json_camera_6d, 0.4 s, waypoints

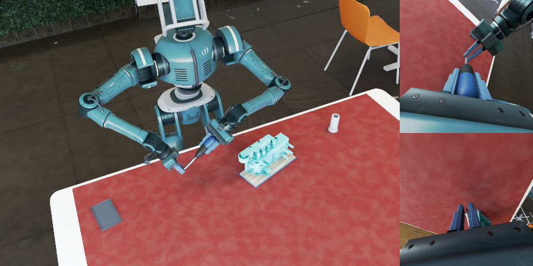R -81 159 1763, 54 59 60, -26 -56 78, 11. L 22 63 1730, -66 70 27, -60 -71 37, 34. Base. Camera 1454, -7 -74 -67
{"right": {"position": [-0.081, 0.159, 1.763], "rotation": [-0.804, 0.576, 0.148, -0.260, -0.564, 0.784], "gripper": 0.011}, "left": {"position": [0.022, 0.063, 1.730], "rotation": [-0.454, -0.082, -0.887, -0.596, -0.712, 0.371], "gripper": 0.034}, "base": [0.000, 0.000, 0.000]}

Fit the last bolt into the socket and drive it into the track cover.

{"right": {"position": [-0.083, 0.158, 1.761], "rotation": [-0.804, 0.576, 0.148, -0.259, -0.564, 0.784], "gripper": 0.009}, "left": {"position": [0.025, 0.059, 1.728], "rotation": [-0.457, -0.080, -0.886, -0.597, -0.711, 0.372], "gripper": 0.025}, "base": [0.000, 0.000, 0.000]}
